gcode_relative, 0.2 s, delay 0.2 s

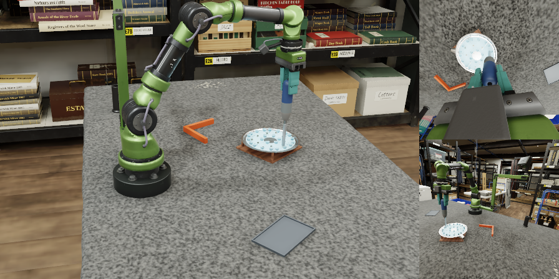R 472 91 996, 2 -2 -100, 23 -97 2, 34. Camera -90 -1337 1534, 19 88 -43, 98 -21 1

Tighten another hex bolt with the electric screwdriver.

G91 G1 X-0.2 Y0.5 Z4.9 A0.0 B0.0 C0.0 S0.0
